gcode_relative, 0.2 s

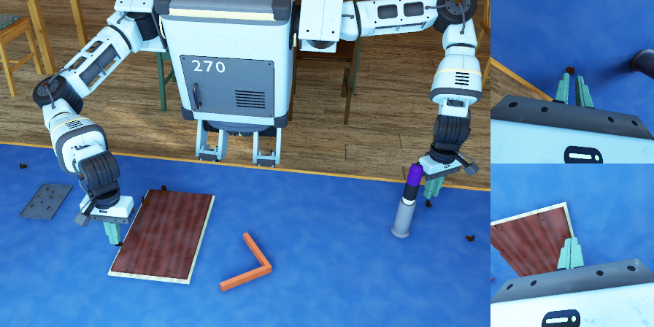R 537 -203 60, 0 0 -100, 2 -100 0, 0. L 215 596 50, 0 0 -100, 53 -85 0, 14. Base. Camera 1293 247 878, -80 -13 -59, -16 99 0

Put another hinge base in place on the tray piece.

T1 G91 G1 X-1.0 Y0.7 Z-4.9
